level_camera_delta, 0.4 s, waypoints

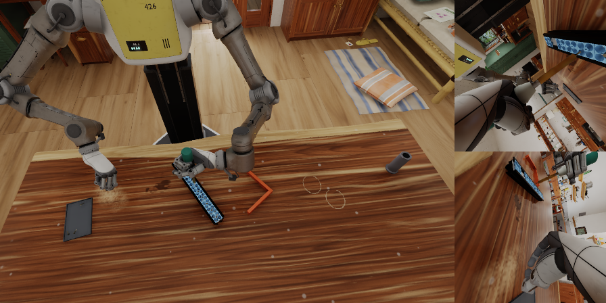R -488 811 388, -28 81 -51, 89 3 -45, 0, tips 18 40 122, 19 62 124, 7 47 80, -11 43 72. L -191 672 363, -77 3 -64, 64 -3 -77, 0, tips 22 -64 116, 22 -41 73, 6 -39 72, -10 -37 66. Base. Camera 869, -2 83 56, 100 2 0

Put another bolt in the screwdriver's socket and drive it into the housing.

R459505481528516487500t500500500i500500500m500500500r500500500 L500504500501500499500t501493495i500494489m499490491r499492492 B500500500
